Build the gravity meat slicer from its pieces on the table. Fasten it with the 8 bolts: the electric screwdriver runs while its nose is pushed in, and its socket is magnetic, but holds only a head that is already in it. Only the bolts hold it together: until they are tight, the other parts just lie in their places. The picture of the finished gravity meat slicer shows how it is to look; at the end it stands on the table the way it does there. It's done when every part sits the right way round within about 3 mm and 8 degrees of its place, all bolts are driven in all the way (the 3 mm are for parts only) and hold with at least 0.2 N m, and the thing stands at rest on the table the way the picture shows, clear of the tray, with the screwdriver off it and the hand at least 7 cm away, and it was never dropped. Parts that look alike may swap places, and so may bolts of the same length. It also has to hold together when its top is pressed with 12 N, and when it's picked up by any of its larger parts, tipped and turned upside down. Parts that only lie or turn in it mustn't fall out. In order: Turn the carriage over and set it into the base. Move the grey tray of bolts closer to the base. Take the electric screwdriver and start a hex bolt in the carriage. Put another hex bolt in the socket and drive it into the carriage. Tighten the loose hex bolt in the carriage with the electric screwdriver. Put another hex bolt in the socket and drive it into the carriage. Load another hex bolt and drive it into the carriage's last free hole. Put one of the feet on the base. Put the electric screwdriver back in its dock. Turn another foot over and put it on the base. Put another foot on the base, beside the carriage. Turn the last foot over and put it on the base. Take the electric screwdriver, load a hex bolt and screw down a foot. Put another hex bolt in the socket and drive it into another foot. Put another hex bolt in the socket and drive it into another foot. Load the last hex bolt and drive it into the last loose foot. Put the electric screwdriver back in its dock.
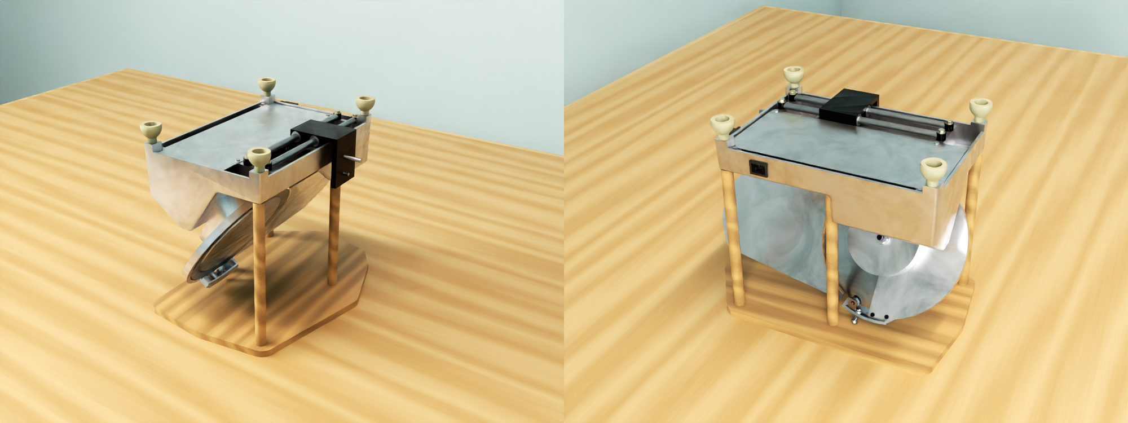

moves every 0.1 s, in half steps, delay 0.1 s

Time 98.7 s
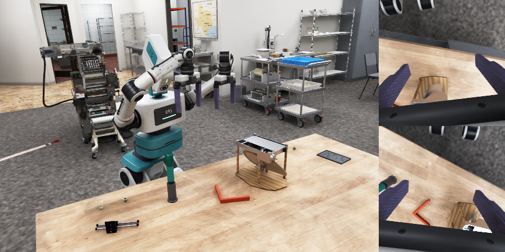C520 R490605598499600498569502572128e430572571 L540616643500600501569499572128e549583710

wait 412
R500496500 L500496500
R500486500e500486500 L500484500e500484500
R500470500e499468498 L500470500e500468500
R500456500e499454498 L500458500e501454502
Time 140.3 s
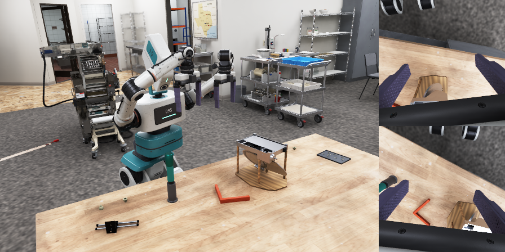C520 R490602598499600498569502572128e430571571 L540613643500600501569499572128e549582710

R500448500e499446498 L500448500e501446502
R500442500e501440497 L500440500e503440501
R500438500e501436495 L500440500e504438500
R500442500e502434492 L500442500e507438500
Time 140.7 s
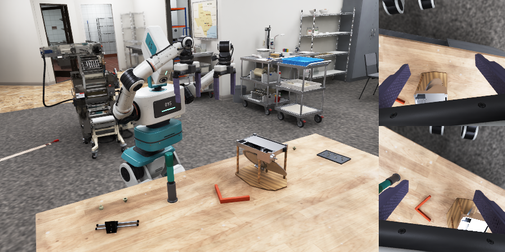C520 R490590598500600498569502572128e430560572 L540601643500600501569499572128e549571710

R501450502e502438487 L498450501e510442501
R501460502e502448485 L500462500e513452502
R500474500e501462483 L500476500e514466503
L500490500
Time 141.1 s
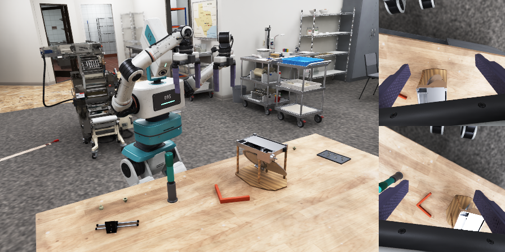C520 R490580598500600498569502572128e430550573 L540591643500600501569499572128e548560710

hold
hold
hold
hold
hold
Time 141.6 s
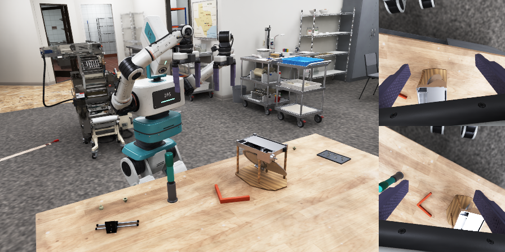C520 R490580598499600498569502572128e430548571 L540590644500600501569499572128e549558710

hold
B500500498
R496500498 L500500496 B500500493
R492500495500502500500 L497500488500502500500 B500500487
R489500490500506500500 L494500483500504500500 B500500481
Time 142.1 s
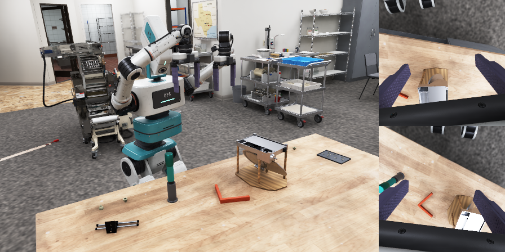C520 R489580597499600498570502571128e429548571 L540590641500600501570499571128e549558709

R487500489500506500500 L493500481500506500500 B500500476
R485500490500504500500e482496497 L494500483500506500500 B500500471
R486498492500504500500 L494500483500506500500 B500500465
R486498492500506500500 L491498482 B500500459
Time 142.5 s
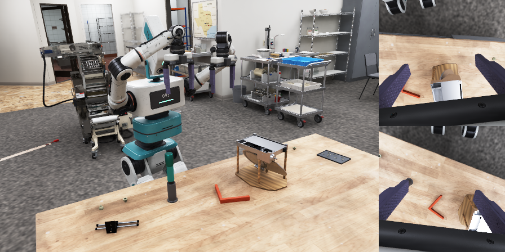C520 R479580591499600498578502562128e419548571 L535591629500600501578499562128e551557697

R486500492500506500500 L491498482500504500500 B500500454
R486500492500504500500 L492500484500506500500 B500500450
R487500494500504500500 L492502486 B500500446
R488500496500504500500 L492500486499504498500 B500500441
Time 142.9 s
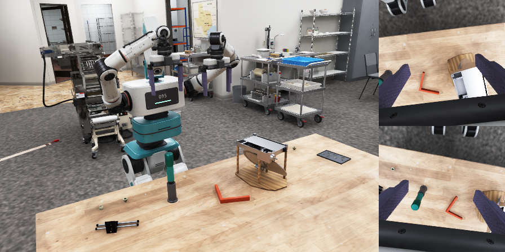C520 R466579585499600498587502549128e402548573 L527590614500600501587499549128e551557677

R488500496500504500500 L490500487499504498500 B500500437
R486500497500504500500 L489500490500504500500e491492494 B500500433
R487500498500504500500 L492500491500504500500 B500500430
R488498500e489494505 L492500491 B500500427
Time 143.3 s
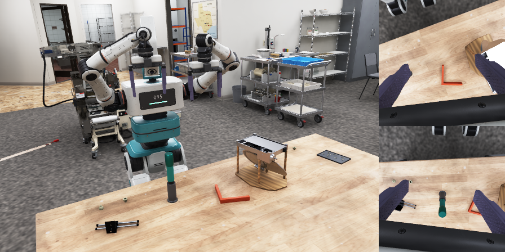C520 R443580579499600498597502526128e380548581 L509590592501600501597499526128e548556652

R490498499500502500500 L490500492500502500500 B500500424
R491500501500502500500 L491500494500504500500 B500500422
R491500501500504500500 L492500495 B500500420
R494500501 L493500497 B500500418
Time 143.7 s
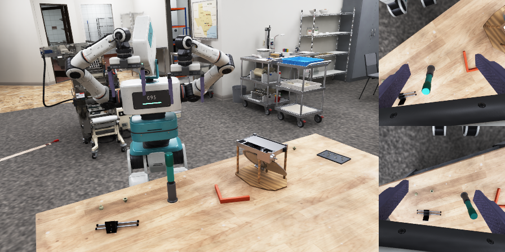C520 R419580580499600499600501500128e358548596 L487591575501600501600499500128e539555625

R494500501 L492498498498502501500 B500500417
B500500416
R498498501 L497500499 B500500415
R498498501501502502500 L497500499 B500500415
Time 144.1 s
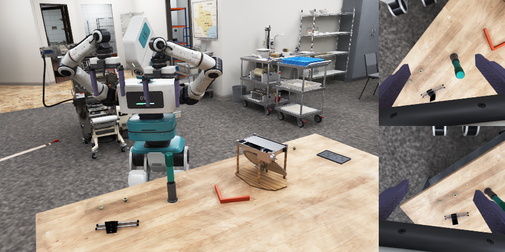C520 R398580586498600499597501477128e341548618 L462590566501600500597499477128e522555599

R498500501 B500500416
R500500500500500500500 L500500500 B500500417
R502500499 L503500501 B500500418
L504500500 B500500419
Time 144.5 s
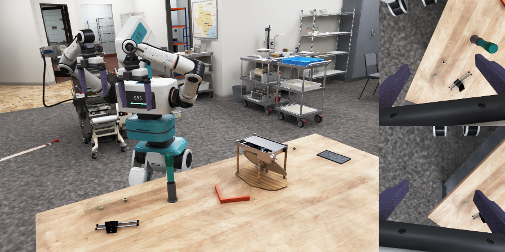C520 R374579600498600500586502449128e330548644 L430590562501600500587499450128e500555579

R503500498500498500500 L504500500 B500500421
R505500497 L506500499500498500500 B500500424
R506500494500498500500 L509500499 B500500427
R506500494 L509500499500498500500 B500500429
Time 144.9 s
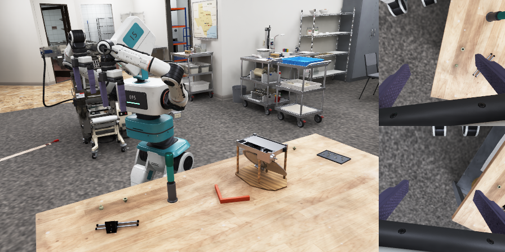C520 R361579614498600500574501433128e326548669 L408590565501600500574499433128e476555565

R506500494500498500500 L508500498500498500500 B500500433
R505500492500496500500 L510500497500496500500 B500500436
R505500492 L513500494 B500500440
R506500491500496500500 L513500494500496500500 B500500445
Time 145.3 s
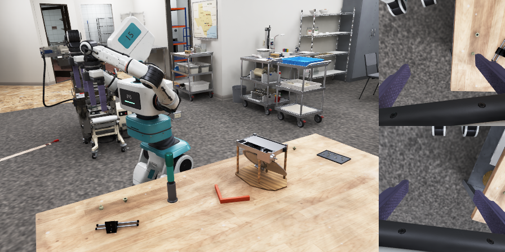C520 R350580630499600501559501419128e329548690 L386590573501600500559499419128e455555558

R505498490 L513500494500496500500 B500500450
R504498488501496502500 L514500492500496500500 B500500454
R506500487501496502500 L514500492500496500500 B500500458
R506500487500496500500 L514500492500496500500 B500500464
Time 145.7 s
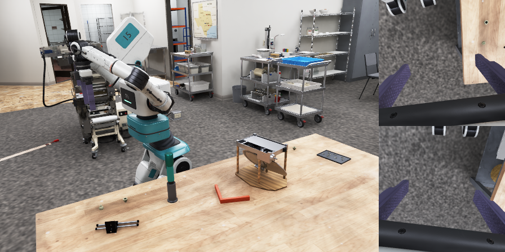C520 R345579641498600501548502412128e334547704 L374590579501600500549499413128e439556555

R505500485500496500500 L514500492500496500500 B500500469
R505500485500494500500 L515500491500496500500 B500500475
R505500485500494500500 L516500488500496500500 B500500481
R504500484500496500500 L516500488500494500500 B500500486
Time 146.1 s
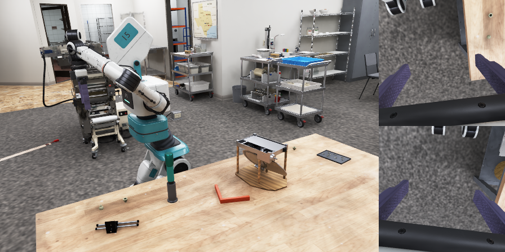C520 R344579646498600501544502410128e338547711 L369591583501600499543499410128e430557554

R506500482500496500500 L516500488500494500500 B500500492
R507500484500494500500 L516500488500496500500
R505500485 L515500491500496500500
R503500489500498500500 L512500493500496500500
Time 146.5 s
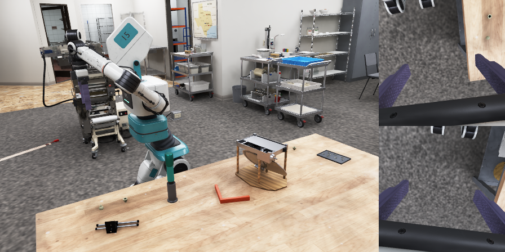C520 R345579644498600501545502411128e339547710 L371591582501600499545499411128e430558552

R501500495500498500500
L502500499
hold
hold
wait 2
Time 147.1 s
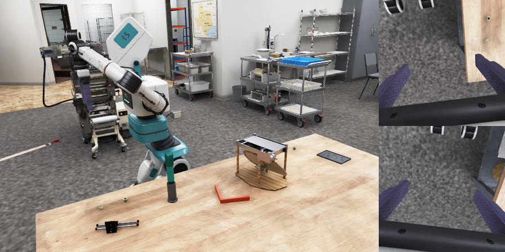C520 R345579643498600501546502411128e340547708 L372591581501600499546499411128e432558551

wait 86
L496502500501502502500
L491504501502504503500
L487506501506504506500
L482506501507504508500
L478508499507506508500e494520490
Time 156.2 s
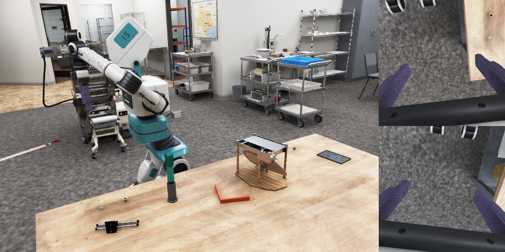C520 R345579643498600501546502411128e340547708 L370591581498600502544502410128e432559550

L474508499508508509500
L469510500508508514500
L467510499509508515500e498528485
L464510498510510517500
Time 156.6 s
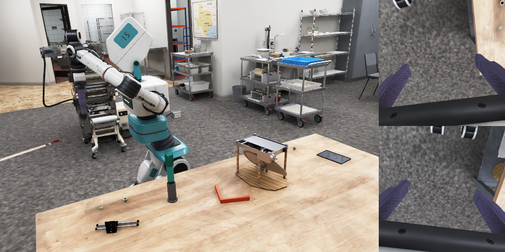C520 R345579643498600501546502411128e340547708 L365593581491599508539511409128e431563548

L457510495511510519500e499536482
L456508494511510522500
L453508489512510523500e502542480
L451506485511510526500e502548480
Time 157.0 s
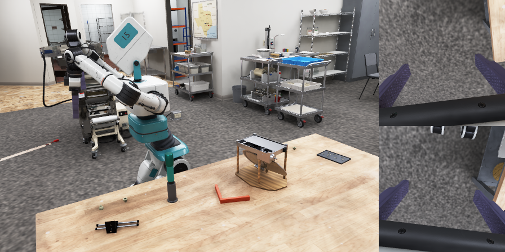C520 R345579643498600501546502411128e340547708 L356595580478596517529523407128e431570544

L450504479510508529500
L448502473510506532500e511550484
L450500465508504533500e511554484
L450500456505502535500e514554484
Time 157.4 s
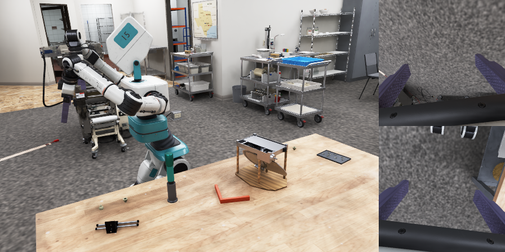C520 R345579643498600501546502411128e340547708 L345596576460588527517535408128e432581541

L452496447503500536500
L456496435498498536500e524552485
Re498496501 L460496423494494536500e526556489
L468500412491492536500e533554492
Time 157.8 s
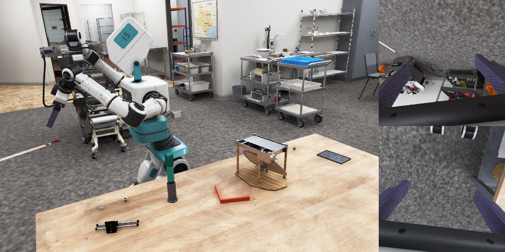C520 R345579643498600501546502411128e340547708 L334595564439574529506540409128e435592537

Re503504498 L475500401487490536500e536552494
L484500388480486533500e541548494
Re494494501 L497508380472484531500e547542497
L509518373466482525500e549544500
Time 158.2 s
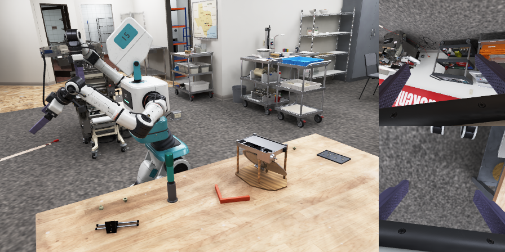C520 R345579643498600501546502411128e340548708 L329595546422559519502534406128e443603536

L522522370459482518500e553532503
L535530369451482511500e554530504
L545530370445482505500e557524505
L555528375441484499500e558516507
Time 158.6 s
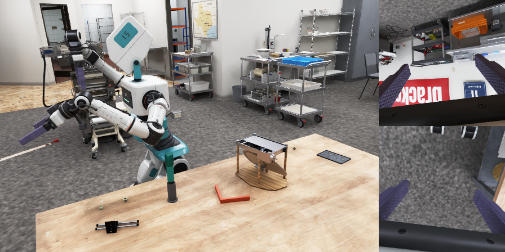C520 R345579643498600501546502411128e339547708 L334600514412546490512502401128e454611536

L562524383436486492500e556510508
L566516392431488486500e556502511
L567506403428490481500e554496512
L566494416424492476500e551486511
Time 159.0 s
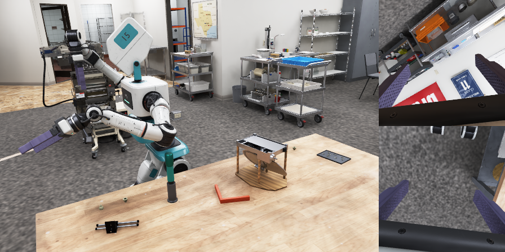C520 R345579643498600501546502411128e340547708 L345605491415539464520461410128e467614538

L561486430424496471500e547482511
L550474444422500468500e541476510
L538462458417504464500e534470510
L524442474407508463500e529468508
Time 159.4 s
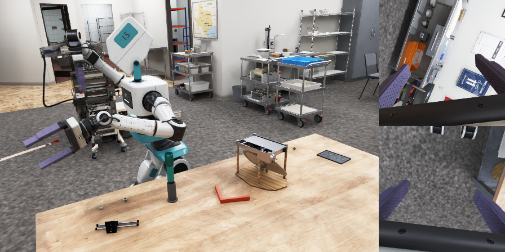C520 R345579643498600501546502411128e340547708 L360602472424525440507411455128e477609541

Re498496501 L504416488401512469500e520466506
L490402503412514483500
L485400514430518500500e500494500
L482414525448522511500
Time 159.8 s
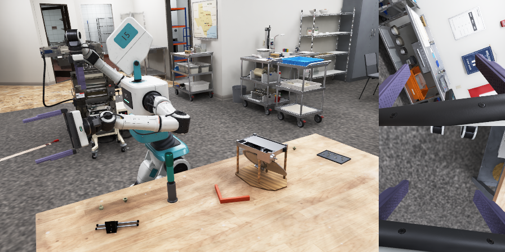C520 R345579643498600501546502411128e340547708 L362586469422497438485404524128e481603542

L481430535461528512500
L479450543468530510500e485518495
L476472550474532504500e482520494
L469498554480534494500e477520493
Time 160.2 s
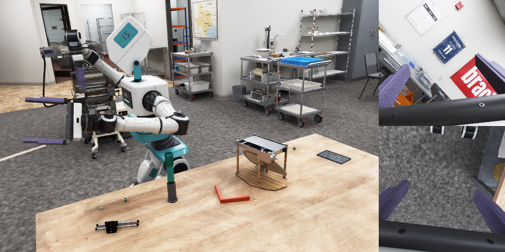C520 R345579643498600501546502411128e340547708 L358570477412473460499417556128e480605541

L466520551483534484500
L465542550485532476500e471512492
L468558543489528470500
L471574534494524464500
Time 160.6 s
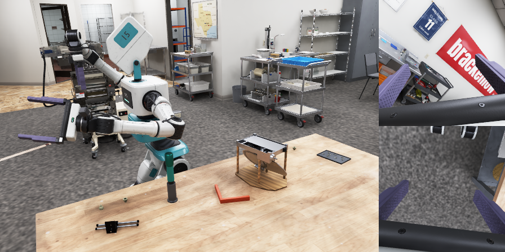C520 R345579643498600501546502411128e340547708 L352572487404477483507424565128e474608540

L480582524496518458500
L488590514498514454500
L497592502500508451500
L506592491502502450500
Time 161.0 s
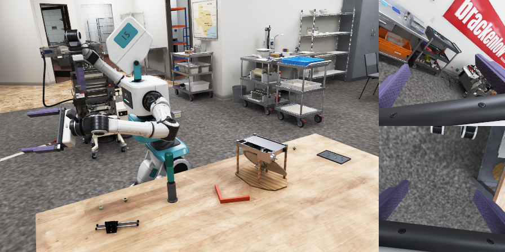C520 R345579643498600501546502411128e340547708 L346589493400506500496427568128e468608538

L519588481502496450500
L531582474504490449500
L540572466504486449500
L549562461503480451500
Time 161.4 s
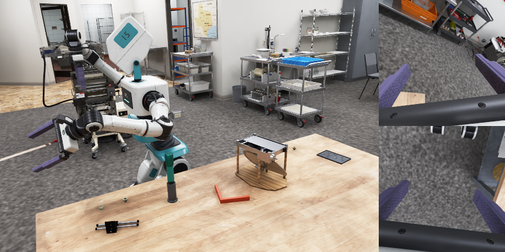C520 R345579643498600501546502411128e340547708 L350611490411546500465433565128e462605536

L557550459502476454500
L566538458504474456500
L570528457503472458500
L571518459501468460500
